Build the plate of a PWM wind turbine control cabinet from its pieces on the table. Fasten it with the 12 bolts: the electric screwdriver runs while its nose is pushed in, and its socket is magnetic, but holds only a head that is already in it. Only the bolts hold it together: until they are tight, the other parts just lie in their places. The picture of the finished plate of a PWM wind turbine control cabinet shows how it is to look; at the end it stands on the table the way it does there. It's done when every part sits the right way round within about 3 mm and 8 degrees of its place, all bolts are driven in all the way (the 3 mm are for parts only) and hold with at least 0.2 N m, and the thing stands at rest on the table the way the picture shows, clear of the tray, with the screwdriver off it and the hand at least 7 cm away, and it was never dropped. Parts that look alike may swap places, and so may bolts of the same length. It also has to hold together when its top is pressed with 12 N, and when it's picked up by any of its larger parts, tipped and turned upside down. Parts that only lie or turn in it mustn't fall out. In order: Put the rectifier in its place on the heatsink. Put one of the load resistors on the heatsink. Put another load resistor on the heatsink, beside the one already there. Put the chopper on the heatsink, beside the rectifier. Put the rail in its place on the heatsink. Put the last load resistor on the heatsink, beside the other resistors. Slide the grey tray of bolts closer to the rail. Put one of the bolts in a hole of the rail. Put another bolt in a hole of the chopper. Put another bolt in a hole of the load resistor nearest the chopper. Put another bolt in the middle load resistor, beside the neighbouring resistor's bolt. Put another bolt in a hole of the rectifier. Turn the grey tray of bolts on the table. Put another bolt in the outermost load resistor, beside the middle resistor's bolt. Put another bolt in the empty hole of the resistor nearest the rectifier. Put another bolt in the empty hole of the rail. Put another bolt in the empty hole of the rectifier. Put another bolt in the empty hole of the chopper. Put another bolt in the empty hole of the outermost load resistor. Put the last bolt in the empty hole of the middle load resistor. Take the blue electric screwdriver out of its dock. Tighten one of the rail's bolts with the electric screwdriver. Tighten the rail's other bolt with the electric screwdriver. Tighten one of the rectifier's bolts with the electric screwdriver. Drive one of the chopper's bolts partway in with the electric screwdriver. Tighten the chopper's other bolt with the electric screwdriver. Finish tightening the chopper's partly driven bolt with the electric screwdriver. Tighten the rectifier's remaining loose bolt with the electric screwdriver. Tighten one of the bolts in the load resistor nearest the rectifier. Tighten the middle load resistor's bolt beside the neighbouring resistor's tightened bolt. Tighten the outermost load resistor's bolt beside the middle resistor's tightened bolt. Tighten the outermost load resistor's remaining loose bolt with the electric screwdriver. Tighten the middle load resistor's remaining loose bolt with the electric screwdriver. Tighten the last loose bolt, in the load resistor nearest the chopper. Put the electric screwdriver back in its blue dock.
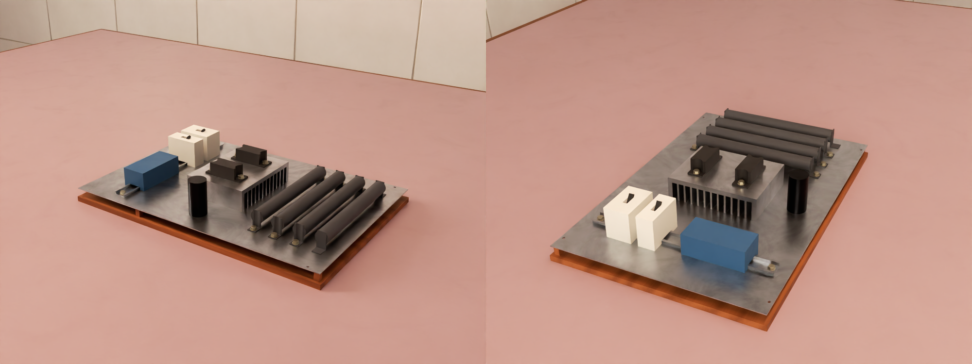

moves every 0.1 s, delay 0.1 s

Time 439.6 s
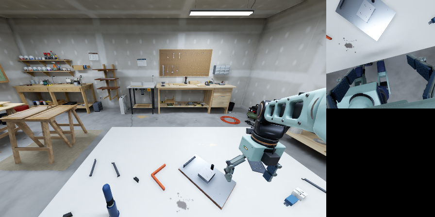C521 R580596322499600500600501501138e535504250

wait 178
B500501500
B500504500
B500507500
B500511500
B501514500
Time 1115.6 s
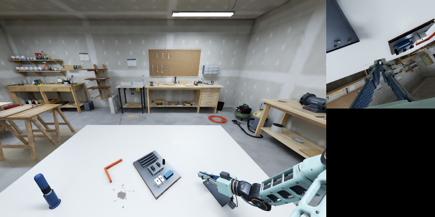C521 R552650369442550564420480443006e592535290

R455498522488493496500
R454498522488494494500
R456499521488495492500
R457499521487496490500
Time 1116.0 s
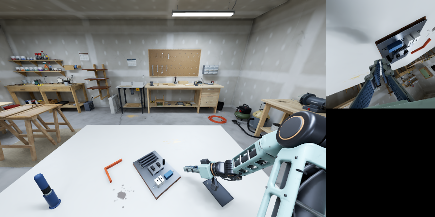C521 R535649377441563549424476439006e580531298

R459500521487496488500
R460500520488497487500
R463500519489497487500
R465500517489498486500
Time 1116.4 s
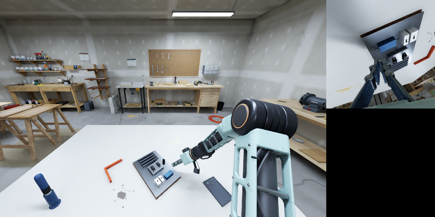C521 R516649386452581532424479439006e556526308

R466501516489498485500
R466501516490498484500
R469501515490498484500
R470500514490498484500
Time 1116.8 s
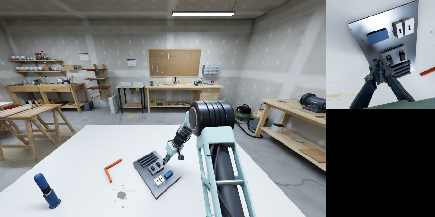C521 R501649393471594517422487438006e530527314

R471501513490498484500
R472501512491498485500
R475502512492498486500
R481503510494499489500
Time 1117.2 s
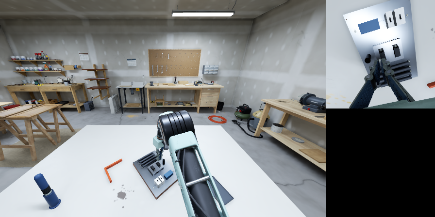C521 R489649399494600502423496437006e508539320

R487505507496499492500
R492505504497499495500
R496504502
R499502501
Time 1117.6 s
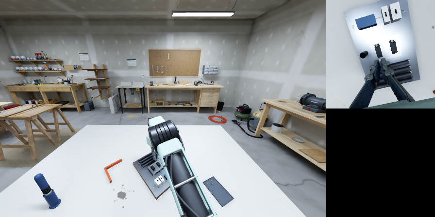C521 R484651402505600495423501436006e500551325

hold
hold
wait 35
R500501500
R500503499
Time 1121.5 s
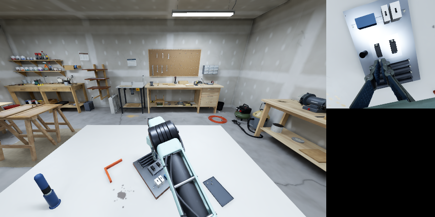C521 R483652402505600496423501436006e499551326

R500505499
R501507498
R501508497500501499500
R501508497
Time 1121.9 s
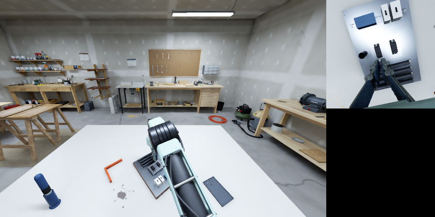C521 R484654402505600496423501436006e499551326

R500507499
R501505500
R500502500
hold
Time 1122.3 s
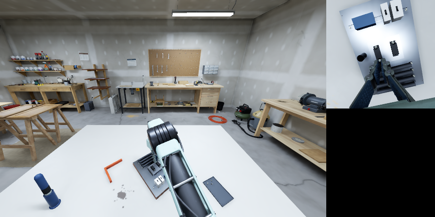C521 R484657401505600496423501437006e499552326

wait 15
R500501500
R500501500500500499500
R500502500
hold
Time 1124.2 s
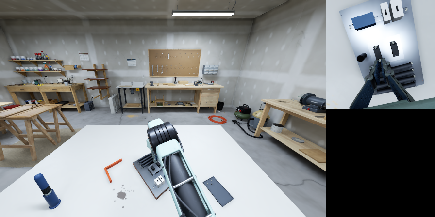C521 R484657401506600496423502437006e498553326

R500501500
R500501500
hold
R500501500
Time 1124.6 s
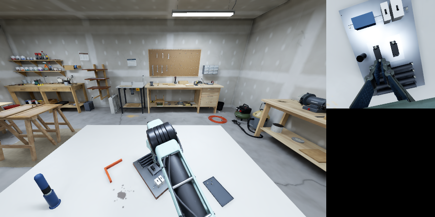C521 R484658401506600496423502437006e498553326

hold
R501501500
R501501500
R500501500
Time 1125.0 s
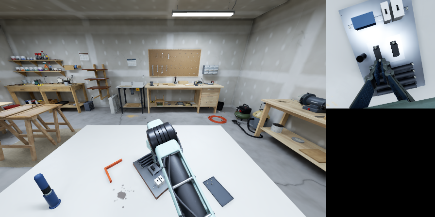C521 R484658401506600496423502437006e498553326

hold
R500501500
R500501500
R500502500
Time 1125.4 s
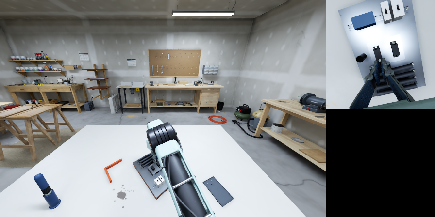C521 R484658401506600496423502437006e498553326

hold
hold
R500502500
hold
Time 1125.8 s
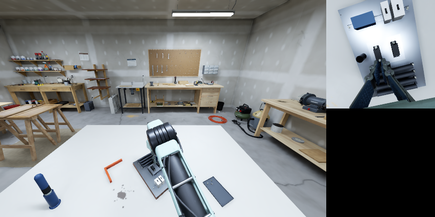C521 R484659401506600496423502437006e498553326

R500500500
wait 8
R500501500
R500502500
R499503500
R499503501
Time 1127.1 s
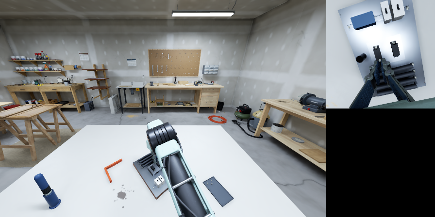C521 R484659401506600496423502437006e498553326

R499502500
R499502499
R500502499
R501502499
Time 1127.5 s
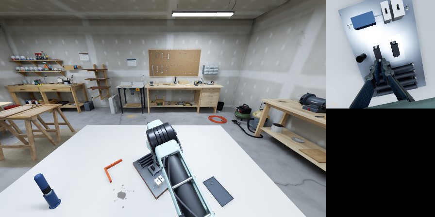C521 R484659401506600496423502437006e498553326

R501502500
R501502501
R500502501
R499502501
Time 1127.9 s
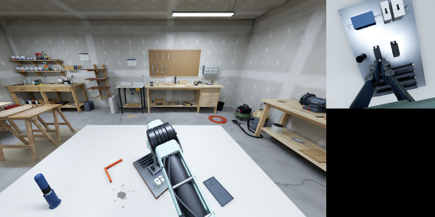C521 R484659401506600496423502437006e498554327

hold
R500502500
hold
hold
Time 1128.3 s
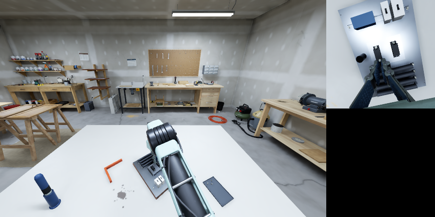C521 R484659401506600496423502437006e498554327

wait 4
Re494502498
hold
hold
R500502500500500500505
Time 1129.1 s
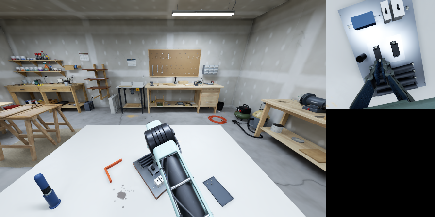C521 R484659401506600496423502437006e497554326

hold
R500502500500500500507
hold
hold
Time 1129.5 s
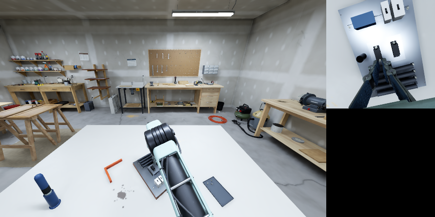C521 R484659401506600496423502437013e497554326

hold
hold
hold
hold
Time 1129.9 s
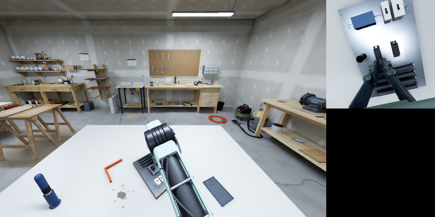C521 R484659401506600496423502437013e497554326

hold
hold
hold
hold
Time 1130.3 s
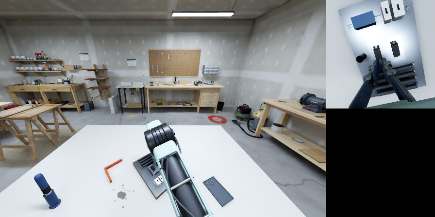C521 R484659401506600496423502437013e497554326

hold
hold
hold
hold
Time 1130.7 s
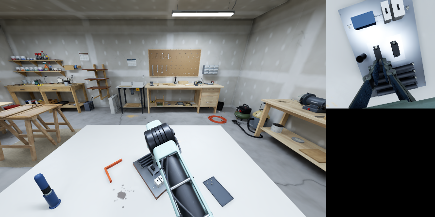C521 R484659401506600496423502437013e497554326

hold
hold
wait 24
R499501500
R499499500
